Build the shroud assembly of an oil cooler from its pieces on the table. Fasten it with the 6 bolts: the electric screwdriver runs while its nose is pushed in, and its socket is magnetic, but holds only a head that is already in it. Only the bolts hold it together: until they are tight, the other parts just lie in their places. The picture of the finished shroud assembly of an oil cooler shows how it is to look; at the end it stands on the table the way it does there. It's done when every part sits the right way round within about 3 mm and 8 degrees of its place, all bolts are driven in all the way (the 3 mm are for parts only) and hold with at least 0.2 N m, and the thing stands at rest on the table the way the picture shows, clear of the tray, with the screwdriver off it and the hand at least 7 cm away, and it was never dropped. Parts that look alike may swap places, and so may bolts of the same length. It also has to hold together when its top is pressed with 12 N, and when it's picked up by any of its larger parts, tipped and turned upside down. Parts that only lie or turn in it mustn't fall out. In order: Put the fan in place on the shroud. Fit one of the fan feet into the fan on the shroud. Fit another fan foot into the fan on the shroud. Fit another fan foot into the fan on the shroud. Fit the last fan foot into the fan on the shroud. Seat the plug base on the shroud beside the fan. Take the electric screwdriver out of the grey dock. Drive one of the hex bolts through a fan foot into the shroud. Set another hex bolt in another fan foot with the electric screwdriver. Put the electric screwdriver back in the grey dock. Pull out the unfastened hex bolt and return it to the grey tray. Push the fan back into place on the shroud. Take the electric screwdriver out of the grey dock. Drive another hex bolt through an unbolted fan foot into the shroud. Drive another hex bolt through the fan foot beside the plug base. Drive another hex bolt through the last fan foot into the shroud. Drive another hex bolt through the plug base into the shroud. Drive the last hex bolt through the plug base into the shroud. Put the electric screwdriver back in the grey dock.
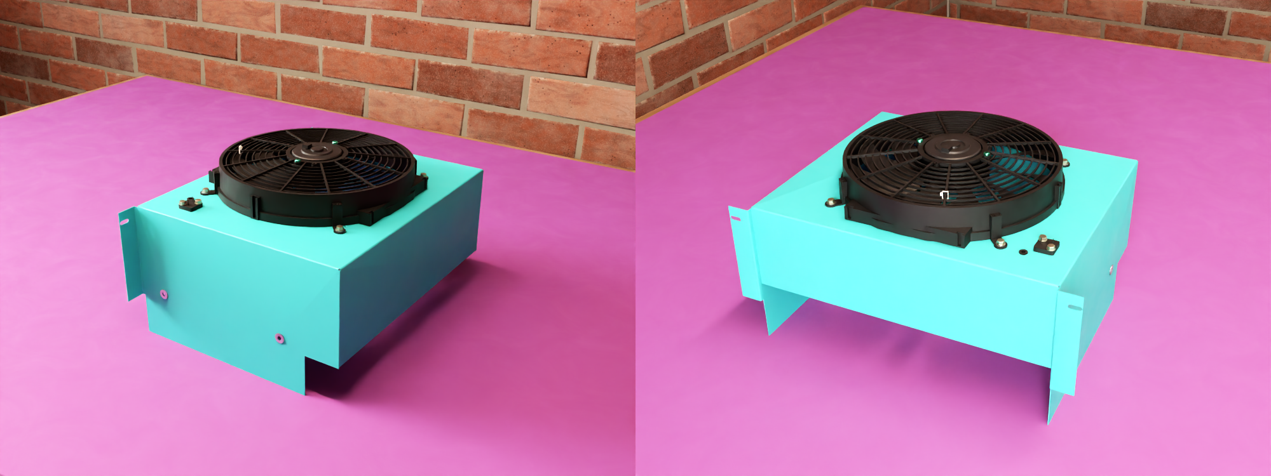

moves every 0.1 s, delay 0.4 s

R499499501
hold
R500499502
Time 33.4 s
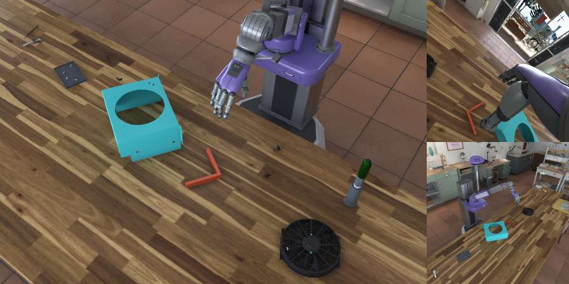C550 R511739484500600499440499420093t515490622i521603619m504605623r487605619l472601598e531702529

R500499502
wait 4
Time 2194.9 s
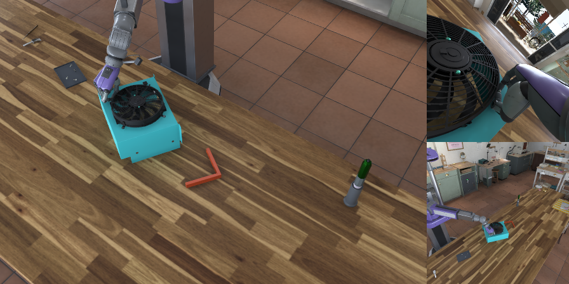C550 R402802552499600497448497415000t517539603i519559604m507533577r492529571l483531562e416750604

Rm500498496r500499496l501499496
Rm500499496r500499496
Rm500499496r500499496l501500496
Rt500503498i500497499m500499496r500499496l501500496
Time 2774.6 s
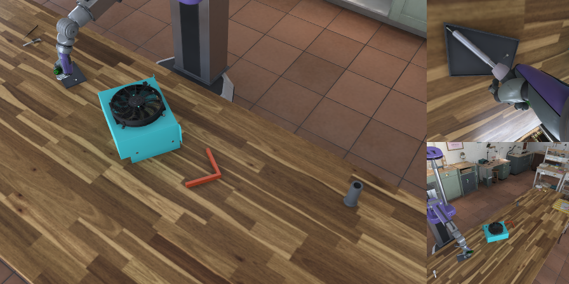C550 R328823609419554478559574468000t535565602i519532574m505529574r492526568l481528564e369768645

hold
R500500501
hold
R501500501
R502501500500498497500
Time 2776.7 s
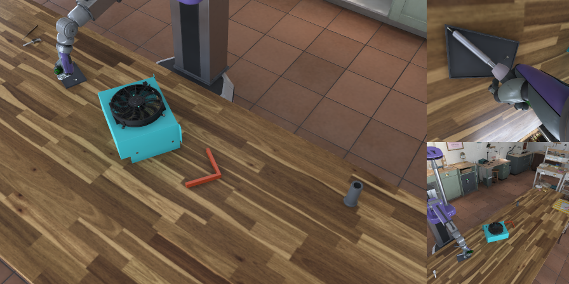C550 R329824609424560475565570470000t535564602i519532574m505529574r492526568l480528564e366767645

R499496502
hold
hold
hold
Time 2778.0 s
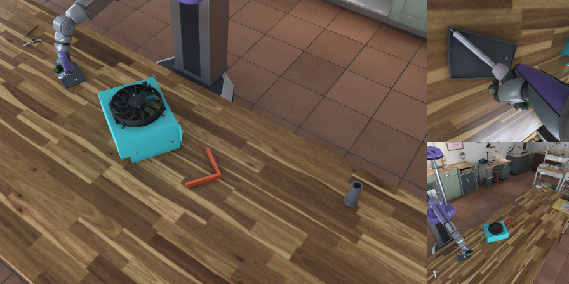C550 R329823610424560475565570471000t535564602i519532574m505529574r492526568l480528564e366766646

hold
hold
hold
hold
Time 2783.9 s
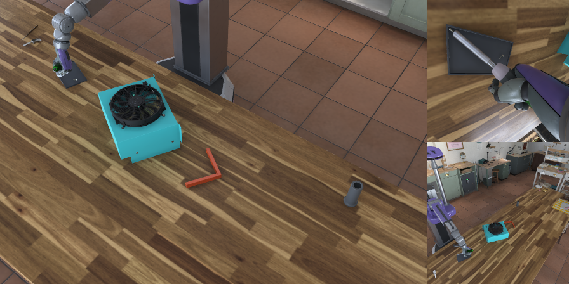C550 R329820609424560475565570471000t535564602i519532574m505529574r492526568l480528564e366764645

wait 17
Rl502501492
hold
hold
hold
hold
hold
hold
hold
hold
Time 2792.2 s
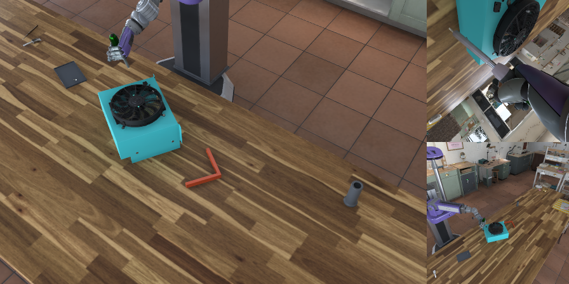C550 R401766576403522486522539411000t535564602i519532574m505529574r492526568l481529564e446740631

R508499497490504502500l502500493
hold
R500499501498501500500
hold
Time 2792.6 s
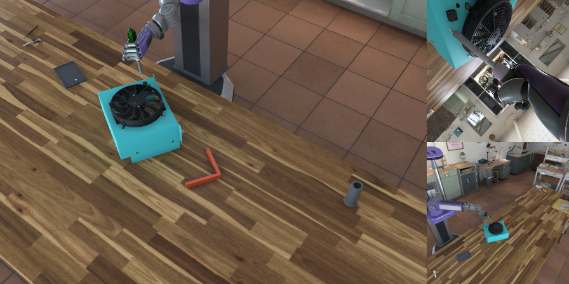C550 R414760570401512491512519403000t535564602i519532574m505529574r492526568l481529564e458744626

hold
hold
Rl502501493
hold
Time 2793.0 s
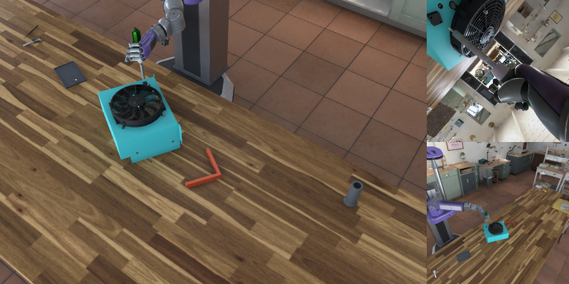C550 R415760569401510493508512401000t535564602i519532574m505529574r492526568l481528564e460746625

hold
hold
hold
hold
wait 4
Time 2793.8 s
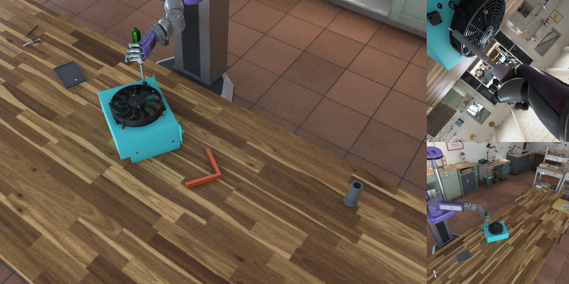C550 R415760569401510493508512401000t535564602i519532574m505529574r492526568l481528564e459746625

hold
hold
hold
hold
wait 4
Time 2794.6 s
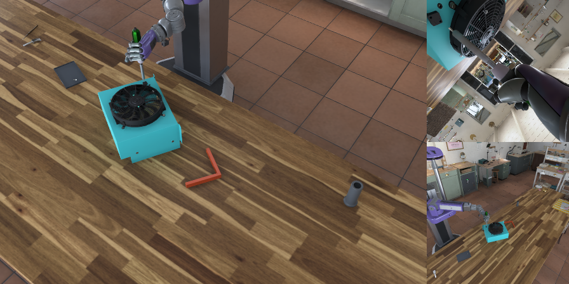C550 R415760569401510493508512401000t535564602i519532574m505529574r492526568l481528564e459746625

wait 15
R500500501
R499505501l502502494
R498508501
R499507501
R500505502l502501493
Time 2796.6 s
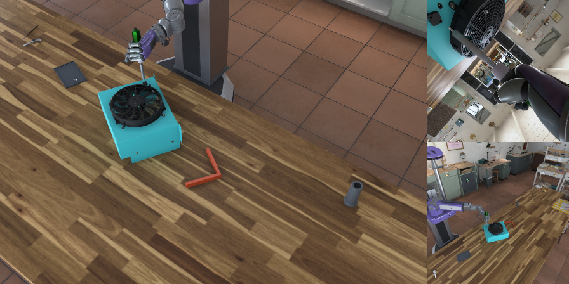C550 R415761569401510493508512401000t535564602i519532574m505529574r492526568l481528564e460747625

hold
hold
hold
Rl502500493
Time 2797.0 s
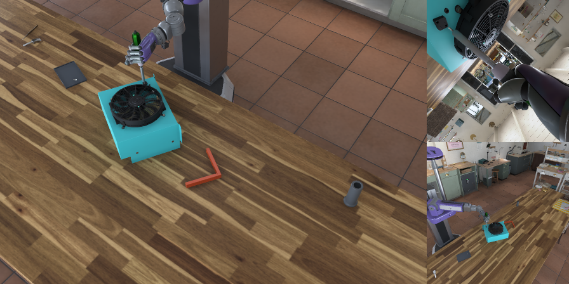C550 R415764569401510493508512401000t535564602i519532574m505529574r492526569l481529565e459749625

hold
hold
hold
hold
hold
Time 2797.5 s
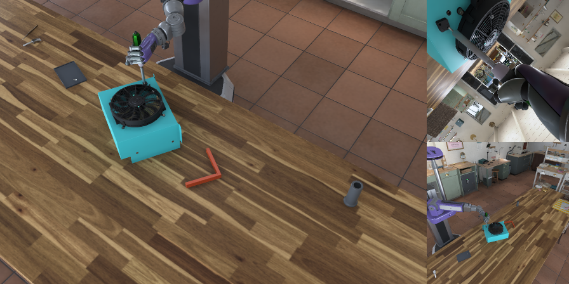C550 R415764570401510493508512401000t535564602i519532574m505529574r492526569l481529564e459749625

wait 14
Rl502500493
hold
hold
hold
hold
hold
hold
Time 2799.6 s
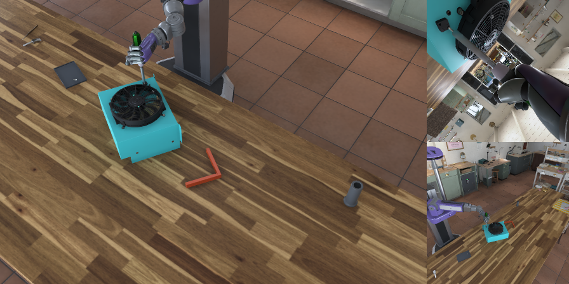C550 R415764570401510493508512401000t535564602i519532574m505529574r492526568l481528564e459749625

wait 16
Rl502501494
hold
hold
hold
hold
hold
hold
hold
hold
hold
Rl502501493
hold
hold
hold
hold
hold
hold
hold
hold
R499499501
R499500501
R499501501
hold
hold
R500499501
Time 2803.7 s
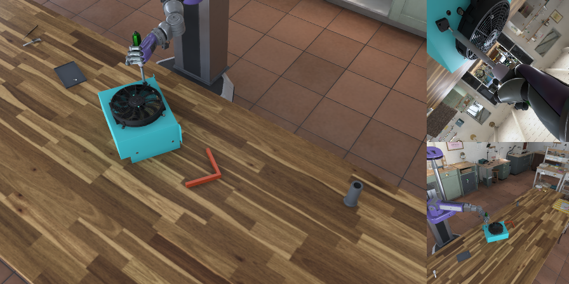C550 R415764570401510493508512401000t535564602i519532574m505529574r492526568l481529564e459750625

hold
hold
hold
hold
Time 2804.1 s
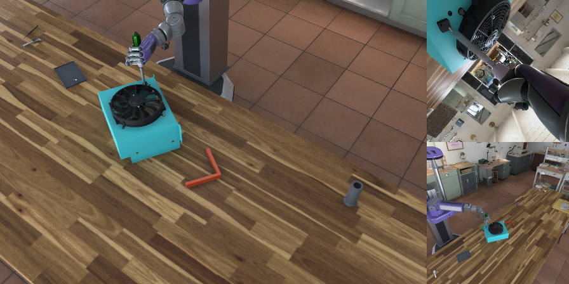C550 R415765570401510493508512401000t535564602i519532574m505529574r492526568l481529564e459750625

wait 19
Rl502500493
hold
hold
hold
hold
hold
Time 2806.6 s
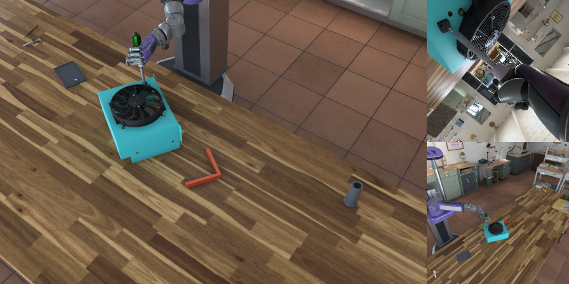C550 R415765570401510493508512401000t535564602i519532574m505529574r492526568l481528564e459750625

hold
Rl502501494
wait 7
R499500501
hold
R499500501
hold
Rl502501493
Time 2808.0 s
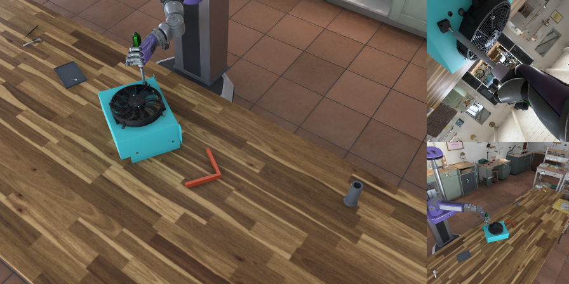C550 R415765569401510493508512401000t535564602i519532574m505529574r492526568l481529564e459750625

R499499501
hold
hold
hold
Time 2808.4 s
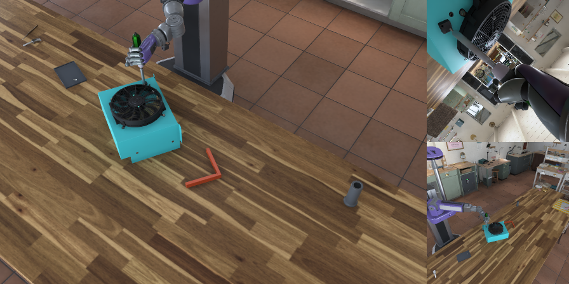C550 R415765569401510493508512401000t535564602i519532574m505529574r492526568l481529564e459751625

hold
hold
hold
hold
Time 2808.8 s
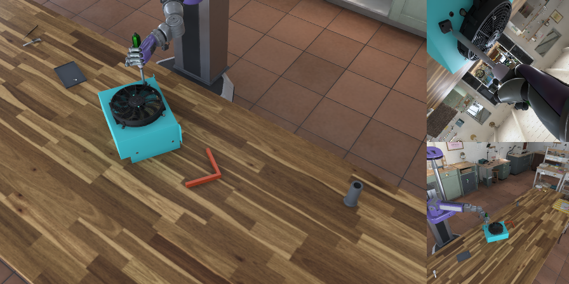C550 R415766569401510493508512401000t535564602i519532574m505529574r492526568l481529564e459751625

hold
hold
hold
hold
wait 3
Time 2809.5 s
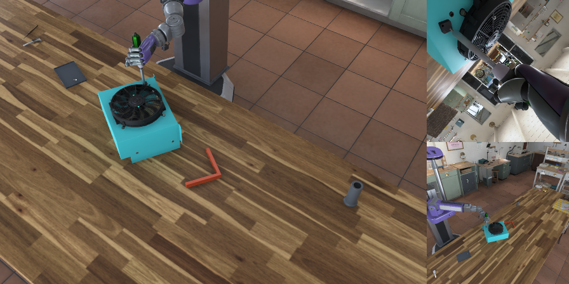C550 R415766569401510493508512401000t535564602i519532574m505529574r492526568l481529564e459751625

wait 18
R500499502
R500500502
hold
hold
hold
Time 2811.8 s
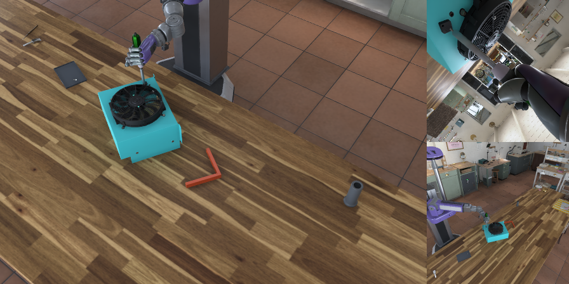C550 R415766569401510493508512401000t535564602i519532574m505529574r492526568l481529564e459751625

hold
Rl502501494
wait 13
Rl502500493
hold
hold
hold
hold
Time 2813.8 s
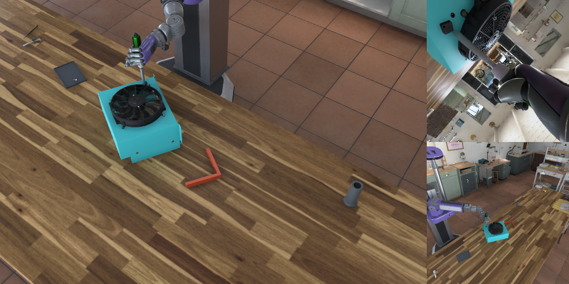C550 R415766570401510493508512401000t535564602i519532574m505529574r492526569l481529564e459751625

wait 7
Rl502501494
hold
hold
hold
hold
hold
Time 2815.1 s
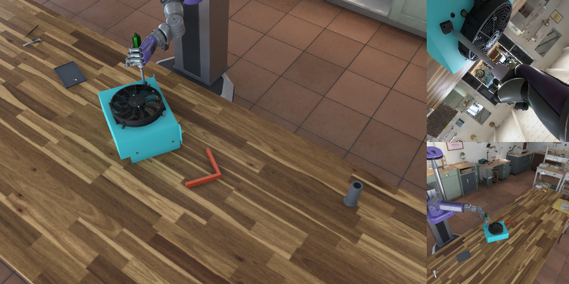C550 R415766570401510493508512401000t535564602i519532574m505529574r492526569l481529564e459751625

Rl502501493
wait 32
R500500501
R500502501
R500502501
R499502501
R499503501
hold
hold
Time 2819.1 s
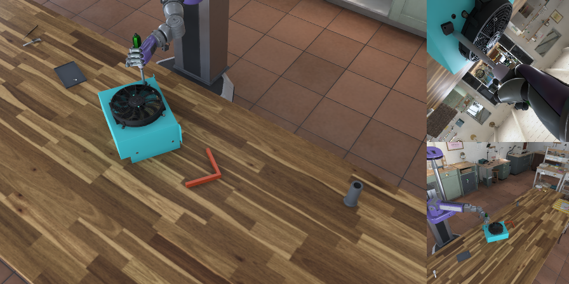C550 R415767570401510493508512401000t535564602i519532574m505529574r492526568l481529564e459751625

Rl502500494
R499502500
hold
hold
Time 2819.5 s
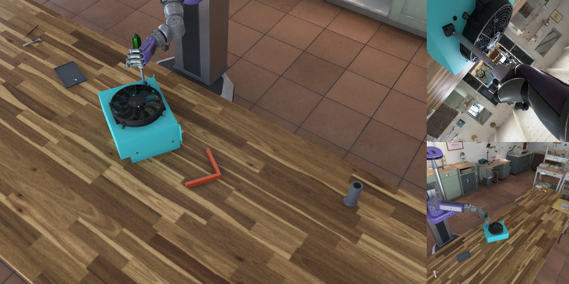C550 R415767570401511493508512401000t535564602i519532574m505529574r492526568l480529564e459752625

hold
hold
Rl503501494
R499501501
